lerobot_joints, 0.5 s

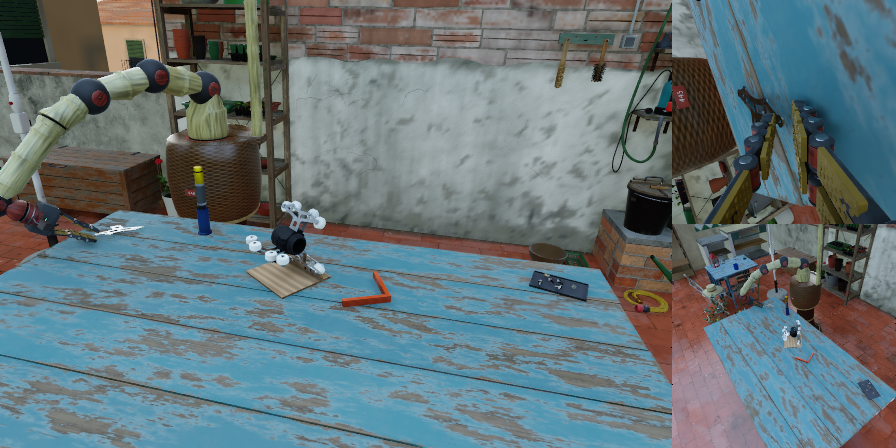R joints 21 74 17 43 8 98 97, 556 -169 30, -69 40 -60, 51 -31 -80, 17. Torso joints 273. Base. Camera 1635 923 664, -89 -21 -41, -24 97 2
{"j1.pos": 21.5, "j2.pos": 74.4, "j3.pos": 16.6, "j4.pos": 43.1, "j5.pos": 7.8, "j6.pos": 98.0, "j7.pos": 96.9, "grip.pos": 13, "t1.pos": 273.3, "forward.pos": 0.0, "left.pos": 0.0, "turn_left.pos": 0.0}

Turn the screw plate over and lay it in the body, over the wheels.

{"j1.pos": 21.3, "j2.pos": 71.6, "j3.pos": 18.6, "j4.pos": 46.3, "j5.pos": 7.9, "j6.pos": 95.5, "j7.pos": 96.7, "grip.pos": 13, "t1.pos": 273.3, "forward.pos": 0.0, "left.pos": 0.0, "turn_left.pos": 0.0}
